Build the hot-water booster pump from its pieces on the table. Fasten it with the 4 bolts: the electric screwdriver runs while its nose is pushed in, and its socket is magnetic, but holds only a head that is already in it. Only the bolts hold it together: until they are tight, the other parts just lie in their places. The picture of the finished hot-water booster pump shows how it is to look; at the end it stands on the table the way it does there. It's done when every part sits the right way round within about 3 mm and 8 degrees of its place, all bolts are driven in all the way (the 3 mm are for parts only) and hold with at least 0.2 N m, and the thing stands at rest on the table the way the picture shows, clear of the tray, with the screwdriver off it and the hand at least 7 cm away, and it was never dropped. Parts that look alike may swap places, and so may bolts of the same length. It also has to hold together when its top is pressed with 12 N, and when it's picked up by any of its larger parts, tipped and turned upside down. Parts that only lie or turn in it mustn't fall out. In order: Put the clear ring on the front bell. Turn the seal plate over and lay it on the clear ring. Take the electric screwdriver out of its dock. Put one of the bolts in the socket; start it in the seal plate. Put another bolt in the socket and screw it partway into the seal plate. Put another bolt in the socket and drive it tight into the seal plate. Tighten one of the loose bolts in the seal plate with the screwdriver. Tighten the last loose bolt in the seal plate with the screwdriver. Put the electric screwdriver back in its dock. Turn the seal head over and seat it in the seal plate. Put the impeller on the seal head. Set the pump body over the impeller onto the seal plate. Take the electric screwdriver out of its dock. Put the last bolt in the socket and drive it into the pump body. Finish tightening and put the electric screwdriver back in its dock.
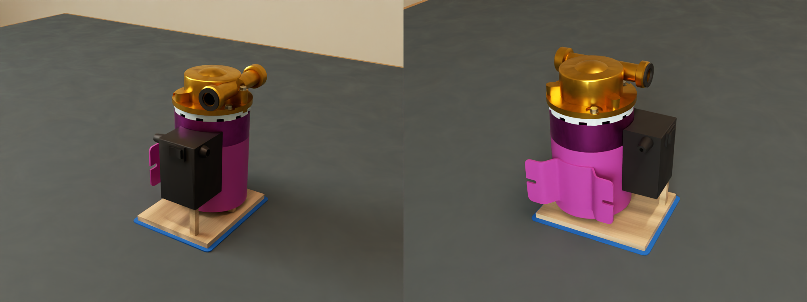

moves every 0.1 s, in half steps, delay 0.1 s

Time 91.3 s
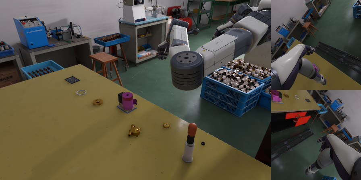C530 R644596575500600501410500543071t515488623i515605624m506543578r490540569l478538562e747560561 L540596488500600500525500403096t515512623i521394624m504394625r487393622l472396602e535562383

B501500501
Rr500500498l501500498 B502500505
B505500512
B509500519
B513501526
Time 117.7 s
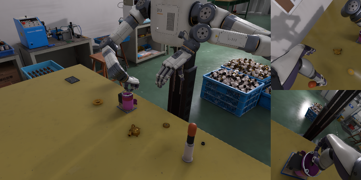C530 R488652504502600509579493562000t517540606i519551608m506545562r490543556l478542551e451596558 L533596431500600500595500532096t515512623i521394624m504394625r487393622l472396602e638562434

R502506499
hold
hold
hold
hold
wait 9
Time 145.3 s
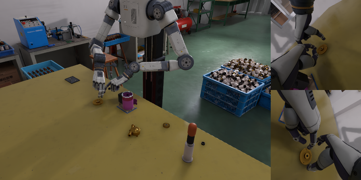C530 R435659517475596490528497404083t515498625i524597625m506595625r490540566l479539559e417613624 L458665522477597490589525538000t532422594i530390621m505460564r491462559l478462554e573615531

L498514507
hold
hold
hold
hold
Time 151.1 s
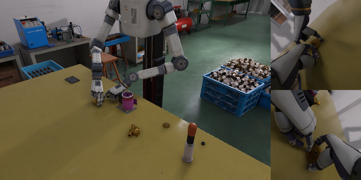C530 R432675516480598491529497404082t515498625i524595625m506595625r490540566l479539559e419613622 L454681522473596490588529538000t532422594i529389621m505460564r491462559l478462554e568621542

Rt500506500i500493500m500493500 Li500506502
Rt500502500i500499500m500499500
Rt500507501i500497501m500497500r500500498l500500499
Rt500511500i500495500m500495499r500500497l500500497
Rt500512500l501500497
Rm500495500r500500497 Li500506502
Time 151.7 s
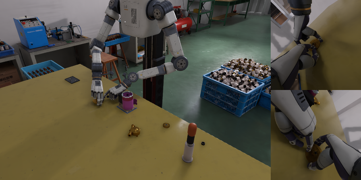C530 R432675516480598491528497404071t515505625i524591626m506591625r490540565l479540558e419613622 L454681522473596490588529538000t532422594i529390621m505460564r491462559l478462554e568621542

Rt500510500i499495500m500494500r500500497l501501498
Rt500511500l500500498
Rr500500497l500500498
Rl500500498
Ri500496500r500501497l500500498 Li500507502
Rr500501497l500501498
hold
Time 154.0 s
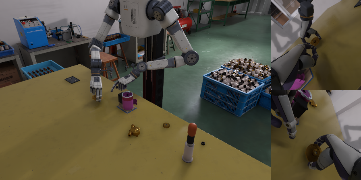C530 R431668515480598491528497404066t516507625i524588626m506588625r490543556l479542551e416612623 L469667529476596490589526538000t532422594i529390622m505460564r491462559l478462554e585612544

hold
hold
hold
hold
Rt499511500
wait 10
Rt501511499
hold
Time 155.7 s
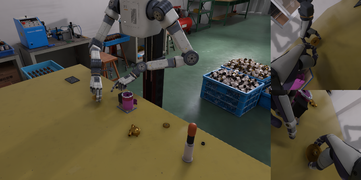C530 R431668515480598491528497404066t515507625i524588626m506588625r490543556l479542551e417612622 L469667529476597490589526538000t532422594i529390622m505460564r491462559l478462554e585612544

Rt501511500
Rt500511500
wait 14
Rt499511500
hold
hold
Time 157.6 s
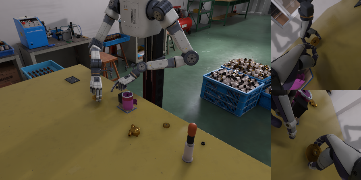C530 R431668515480598491528497404066t515507625i524588626m506588625r490543556l479542551e417612622 L469667529476597490589526538000t532422594i529390622m505460564r491462559l478462554e585612544

Rt500511500
hold
hold
hold
Ri499495500
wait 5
Rt501511500
hold
hold
hold
hold
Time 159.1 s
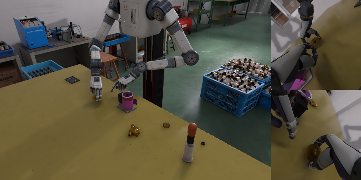C530 R431668515480598491528497404066t516507625i523588625m506588625r490543556l479542551e417612622 L469667529476597490589526538000t532422594i529390622m505460564r491462559l478462554e585612544

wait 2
Lt500504505m500501502
Rt500511499 Lt498519519i498501501m500501518r500500501
Lt492550532i496505503m500481549r500499503l501500502
Rt499511500 Lt488572526i496504502m501451557r500499505l501500503
Ri500495500 Lt487564512i497504502m501440542r500499505l501499504
Lt489541499i498501500m501456515l501500502
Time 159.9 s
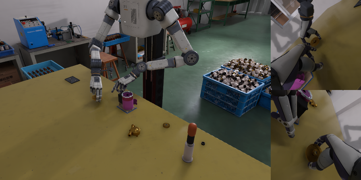C530 R431668515480598491528497404066t515507624i523587625m506588625r490543556l479542551e417612622 L469667529476597490589526538050t524478627i525394624m505433619r491461562l479462557e585612544

Lt493523496i499500500m500480501
Rt501511500 Lm500487499r500499501l500500501
Lt499507498
Lt500503499l500499501
Lr499499501l500499501
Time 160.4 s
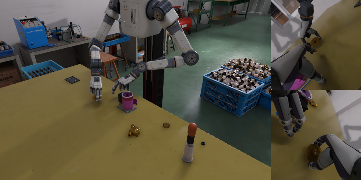C530 R431668515480598491528497404066t515507625i524587625m506588625r490543556l479542551e417612622 L469667529476597490589526538096t515511623i523397625m506394625r491460565l479462559e585612544

hold
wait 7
R500496500499502498500 L498498501501500502500t499491501i500503500m500508500
R499486504499506490500 L496490499504502505500m500511500
R500476508499512482500 L496480499507504509500t500492501i500502500m500505500
R499468513501516475500 L495474497510506512500i501498499m500505500
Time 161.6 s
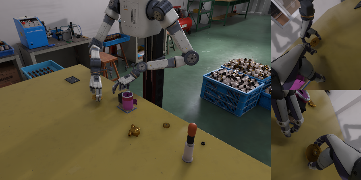C530 R431665516486599491524495403066t515507625i524587625m506588625r490543556l479542551e416612624 L469665529473596492588528537085t515503624i523404627m506402625r490459566l479461560e585612542

R498464515503518472500e486496518 L495472497510508514500i501497498
R498460515502520470500 L492468494512508515500t500499500i501496498
R497460513502522468500 L490462494513510517500t500492501i500495499m500502500r500500499l500500499
R499460511499522467500 L488458495514510519500t500478501i500502501m500509500r500500497l500500497
R495460512499522467500 L489458497514510519500t501465498i499511501m500515499l501500497
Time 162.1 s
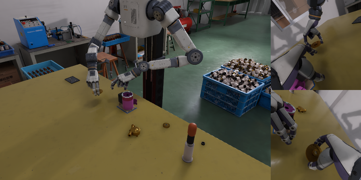C530 R432656520511599492505492400066t515507625i524587625m506588625r490543556l479542551e414612629 L466656529459591505587537534075t515495625i523403627m506407625r490460565l478461559e588607532

R497460511501522466500 L489460497515510519500t500507499i500497499m500498500r501500500l501500500
R495462514501522466500 L489460497516510520500i500497498r500500502
R495462514502522468500 L488462495516510520500l500500502
R496464516502522468500 L486462495515510519500
R500462515501522466500 L487460497514510519500r500500501l500500501
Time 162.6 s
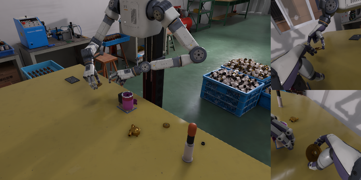C530 R432646523537592488483494402066t515507625i524587625m506588625r490543556l479542551e414613635 L462645528446581521582546532081t515501624i523405626m506405625r490460566l479461559e589601521

R498462515502522468500 L487460499514510519500
R498462515502522468500 L487460499515510519500
R498460515501520466500 L487462497515510519500
R498462517501520466500 L487462497516510520500
R496460516500522469500 L489462499514510521500
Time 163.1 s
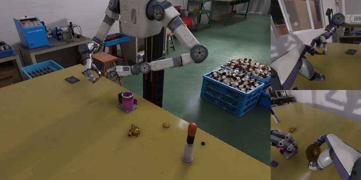C530 R432635527559578479464503407066t515507625i524587625m506588625r490543556l479542551e416614641 L459634528436568536577556532082t515501624i523404626m506405625r490460566l479461560e587596512

R497462518502522468500 L487462499514510519500
R498462517501522466500 L487464497514510519500
R498464515501522466500 L487464497515510519500
R497466513500522469500 L489464497515510519500
R500466515500522469500 L487460497515510519500
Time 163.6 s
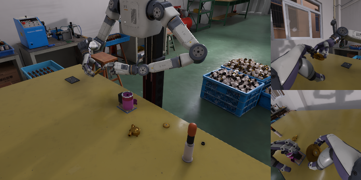C530 R432625530573559466448516416066t515507625i524587625m506588625r490543556l479542551e420616647 L455624528430551550569564533082t515501624i523404626m506405625r490460566l479461560e583593505

R504466515501520466500 L485458498514510521500
R502464516501520466500 L483460498514510521500
R500464515501522466500i499496500 L483462498515510519500
R500464516502522468500 L482462497515510519500
R502464516500522469500 L482462497514510519500
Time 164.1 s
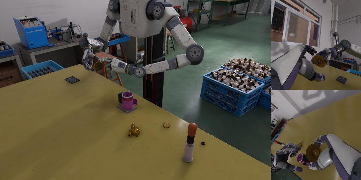C530 R433616533579537451440533427066t515507625i524587625m506588625r490543556l479542551e426618652 L451613528427531561561570537082t515501624i523404626m506405625r490460566l479461560e577594501

R505464517499522467500 L485464498514510519500
R507464517501522466500 L486464502514510519500
R507464517502520468500 L488468501513508517500
R507464517500520469500 L488470501512508515500
R507466517500520469500 L489476499510508514500
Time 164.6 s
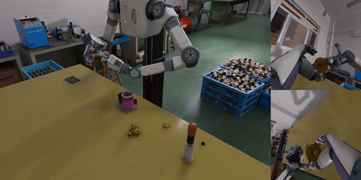C530 R434606537576515436439550439066t515507625i523587625m506588625r490543556l479542551e434621656 L448604528429512570553575540082t515501624i523404626m506405625r490460566l479461560e571597500

R504468513501518473500 L492478500510506512500
R503474510500514477500 L494482500508504508500
R504478507501512481500 L493484498506504507500
R504482507502512483500 L493486498504504507500
R502484506501510487500 L494486500504504507500
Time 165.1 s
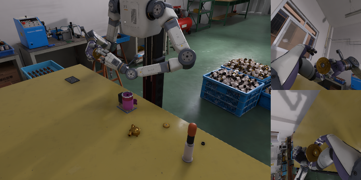C530 R435599540568501427442562447066t515507625i523587625m506588625r490543556l479542551e442623657 L446599528432502573548576543082t515501624i523404626m506405625r490460566l479461560e567599500

R501490504498504492500
L500498500502500501500
R500500500500500500500
hold
hold
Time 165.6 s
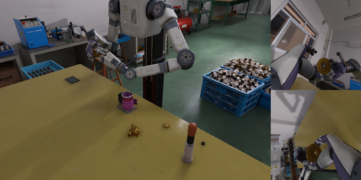C530 R435597540566498425443564448066t515507625i523588625m506588625r490543556l479542551e443623657 L445598528433499574547576544082t515502624i523404626m506405625r490460566l479461560e566600500

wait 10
L492500508
L479500520498502501500
L469502531
L464502537498502499500
L468502536499502498500
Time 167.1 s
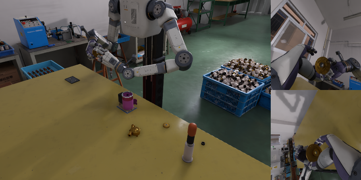C530 R435597540566498425443564448066t515507625i523588625m506588625r490543556l479542551e443623657 L442598532433500574547577543082t515501624i523404626m506405625r490460566l479461560e562602501

L477500529
L488500518
L496500507
Ri500495500
L500500500
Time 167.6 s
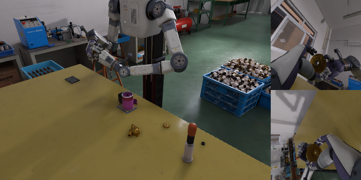C530 R435597540566498425443564448066t515507625i523588625m506588625r490543556l479542551e443623657 L437598538434500575548577542082t515501624i523404626m506405625r490460566l479461560e558605503

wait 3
L499500498
L498500499
Rt502511499
hold
Rt502511500
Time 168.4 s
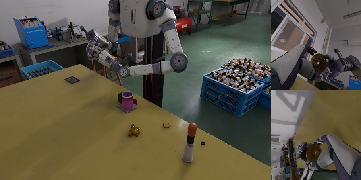C530 R435597540566498425443564448066t515507625i524587625m506588625r490543556l479542551e443623657 L436598538434500575548577542082t515501624i523404626m506405625r490460566l479461560e557605503

Rt501511500
Lt500495500i500509500m500505500
Li500510500
Rt500511500 Lt500495500m500505500
Lt500495500i500498499m500505500
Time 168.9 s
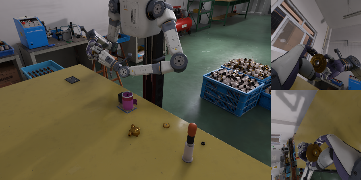C530 R435597540566498425443564448066t515507625i524588625m506588625r490543556l479542551e443623657 L436598538434500575548577542071t515497624i523412626m506410625r490460566l479461560e557605503

Lt500495500m500505500
Lt500499500i500499500m501500500
Rt501511500 Lt500495501i500503501m500501500r500500499l500500499
Ri499495500 Lt500491500i500506500m500504499r500500497l501500497
Lt500489500i500506500
Lm500505500r500500497
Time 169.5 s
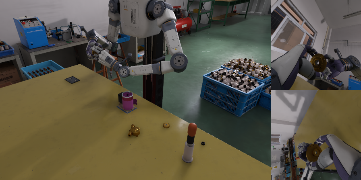C530 R435597540566498425443564448066t515507625i524588625m506588625r490543556l479542551e443623657 L436598538434500575548577542067t515494625i524412625m506413625r490460564l479461557e557605503

Lt500489500i500506500m500505500r500500497l501500497
hold
Lr500500497
Lr500500497l500500498
Ll500500498
Lr500499497
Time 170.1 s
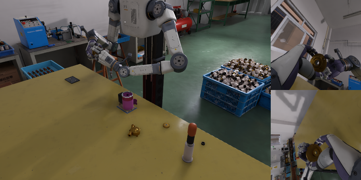C530 R435597540566498425443564448066t515507625i523588625m506588625r490543556l479542551e443623657 L436598538434500575548577542066t515494625i524413625m506413625r490460559l479461554e557605503

Ll500499498
hold
Rt502511500 Lr499499499
Ll500499499
Rt501507500i500497500m500496499 Li499506500r500499499
Rt500501500i500499500m500499500 Lr500499499
Rt500498500i500502500m500502500 Lr500498499l500499500
Rt500496500i500504500m500504500
Rt500492500i500508500m500508500r500499501l500499501
Rt500492500i500508500m500508500r500499502 Lt501488500
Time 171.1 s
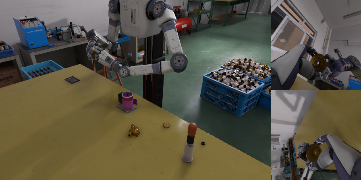C530 R435597540566498425443564448072t515504625i524591625m506592625r490543556l479542551e443623657 L436598538434501575549577542066t515494625i523413625m506413625r490457556l478458551e557605503

Ri500505500m500504500r500499505l500498505
Ri500501500r500499504l500499504
Rr500499507
Rl501498503
Rr500499505l501499503
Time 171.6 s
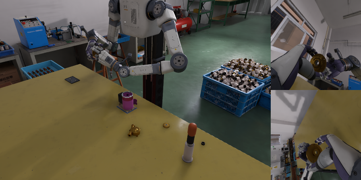C530 R435597540566498425443564448085t515497625i524597625m506597625r490541561l478540555e443623657 L436598538434500575548577542066t515494625i523413625m506413625r490457556l478458551e557605503

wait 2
Rl500500501
Rl500500501
Rl500500501 Lt502488499
hold
Lt502488500
